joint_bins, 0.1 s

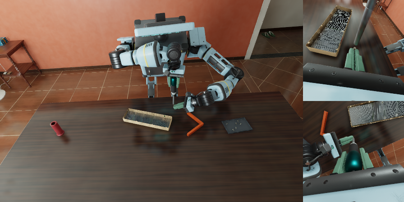R joints 142 3 -84 83 -72 99 98, 463 56 255, 1 0 -100, -27 -96 0, 34. L joints 91 45 -66 102 -60 62 -66, 465 71 74, -23 -83 -50, -96 27 0, 2. Torso joints 317. Base. Camera 1240 -22 887, -72 -5 -69, 0 100 -8

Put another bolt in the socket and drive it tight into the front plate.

128 128 128 128 128 128 129 46 128 128 128 128 128 128 128 1 128 128 128 128
